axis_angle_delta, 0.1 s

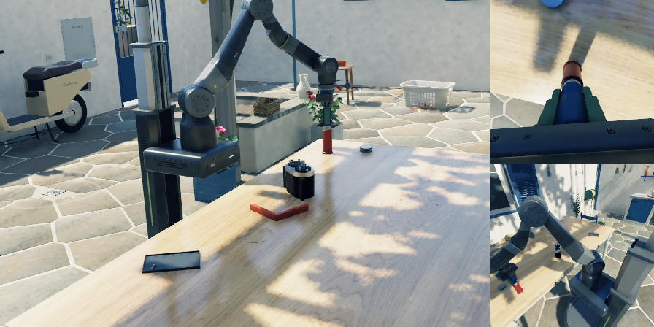R 432 400 902, 0 0 -100, 38 -92 0, 30. Base. Camera 1391 -1759 1441, -51 81 -29, 85 52 -5

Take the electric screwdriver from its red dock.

position: 0.0 -0.1 0.0; rotation: -0.55 0.83 -0.06 0.1; gripper: 2.0
base: 0.0 0.0 0.0
